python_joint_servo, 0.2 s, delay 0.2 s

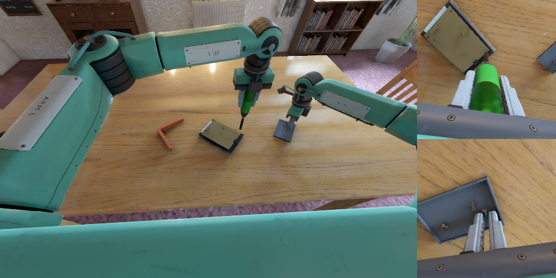R joints 71 57 -82 90 -103 87 -16, 597 -415 20, -7 -8 -99, 75 -66 1, 8. L joints 95 -4 -88 76 -86 92 -99, 552 -164 201, 0 0 -100, 0 -100 0, 35. Torso joints 562. Base. Head -3 54. Camera 129 -7 583, 58 -3 -81, -5 -100 0
right.servo_j([1.233, 1.003, -1.433, 1.576, -1.790, 1.523, -0.274])
right.gripper.move(0.008)
left.servo_j([1.654, -0.073, -1.544, 1.331, -1.501, 1.607, -1.736])
left.gripper.move(0.035)
torso.move(0.562)
base.move(0.000, 0.000, 0.000)
head.move(-0.054, 0.944)

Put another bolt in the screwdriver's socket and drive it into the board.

right.servo_j([1.227, 0.998, -1.435, 1.567, -1.793, 1.516, -0.277])
right.gripper.move(0.009)
left.servo_j([1.655, -0.073, -1.543, 1.330, -1.500, 1.608, -1.736])
left.gripper.move(0.000)
